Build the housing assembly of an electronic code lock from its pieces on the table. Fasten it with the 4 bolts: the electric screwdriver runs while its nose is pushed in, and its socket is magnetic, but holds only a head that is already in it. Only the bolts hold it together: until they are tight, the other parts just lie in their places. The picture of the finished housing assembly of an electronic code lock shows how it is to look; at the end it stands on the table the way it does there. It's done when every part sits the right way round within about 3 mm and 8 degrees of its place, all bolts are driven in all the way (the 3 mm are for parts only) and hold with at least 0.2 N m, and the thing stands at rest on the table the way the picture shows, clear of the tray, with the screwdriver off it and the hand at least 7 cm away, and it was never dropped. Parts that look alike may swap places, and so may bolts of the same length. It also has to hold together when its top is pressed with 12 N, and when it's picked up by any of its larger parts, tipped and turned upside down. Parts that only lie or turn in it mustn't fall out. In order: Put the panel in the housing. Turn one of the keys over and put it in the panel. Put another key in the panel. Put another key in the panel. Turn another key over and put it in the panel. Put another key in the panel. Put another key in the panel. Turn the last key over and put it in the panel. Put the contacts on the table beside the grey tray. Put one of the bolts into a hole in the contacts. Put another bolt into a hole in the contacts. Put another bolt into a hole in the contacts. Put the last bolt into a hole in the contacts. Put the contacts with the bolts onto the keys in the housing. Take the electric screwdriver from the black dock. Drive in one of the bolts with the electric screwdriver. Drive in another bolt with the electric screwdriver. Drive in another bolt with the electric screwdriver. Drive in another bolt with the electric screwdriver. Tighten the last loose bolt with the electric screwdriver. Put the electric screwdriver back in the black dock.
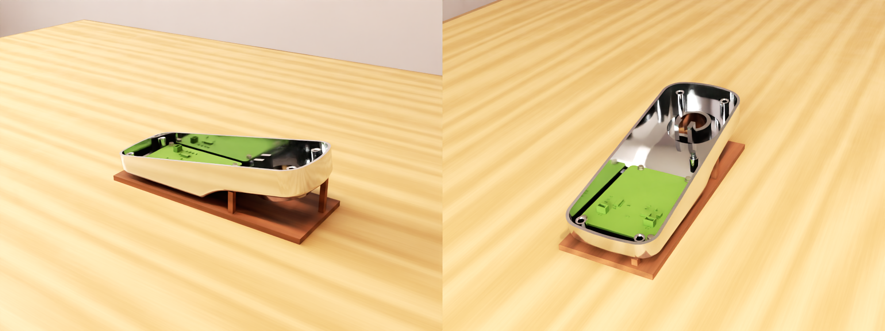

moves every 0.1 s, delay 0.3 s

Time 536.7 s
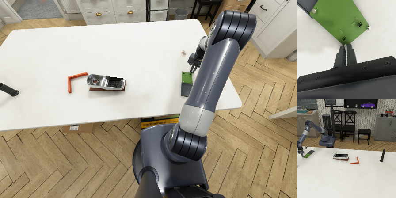C562 R582666393498600500417499556007e561553332

hold
hold
hold
hold
hold
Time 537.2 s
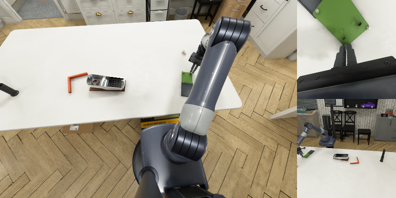C562 R582666393491599490418498557007e563558335

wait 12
R500499499500500500506
hold
hold
hold
hold
R500493500
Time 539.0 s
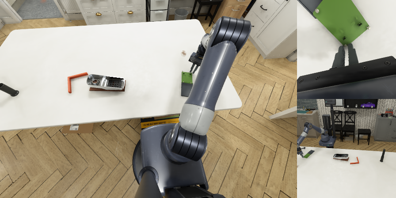C562 R582666393491599490418498557013e563558335

R500486500
R500481500
R501479499
R501485499
hold
